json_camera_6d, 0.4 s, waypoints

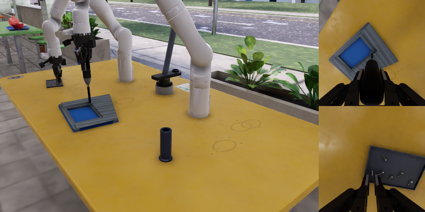R -610 -163 1648, -1 92 39, -57 -33 76, 11. L -345 -194 1274, 0 92 39, 18 -38 91, 37. Camera 536, 0 -92 -39
{"right": {"position": [-0.610, -0.163, 1.648], "rotation": [-0.824, 0.214, -0.525, -0.567, -0.326, 0.756], "gripper": 0.011}, "left": {"position": [-0.345, -0.194, 1.274], "rotation": [-0.984, -0.072, 0.163, 0.178, -0.382, 0.907], "gripper": 0.037}}

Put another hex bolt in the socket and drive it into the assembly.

{"right": {"position": [-0.610, -0.163, 1.647], "rotation": [-0.824, 0.215, -0.524, -0.567, -0.327, 0.756], "gripper": 0.011}, "left": {"position": [-0.345, -0.194, 1.273], "rotation": [-0.984, -0.071, 0.164, 0.178, -0.382, 0.907], "gripper": 0.000}}
